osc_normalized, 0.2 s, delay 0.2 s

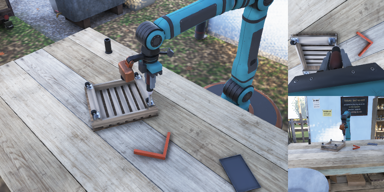R 661 -167 207, -1 0 -100, 27 96 0, 30. Base. Camera 1260 389 889, -52 -52 -68, -69 72 -1

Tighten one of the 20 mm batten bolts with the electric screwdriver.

[-0.001, 0.001, -0.029, 0.000, 0.000, 0.000, 1.00, 0.000, 0.000, 0.000]
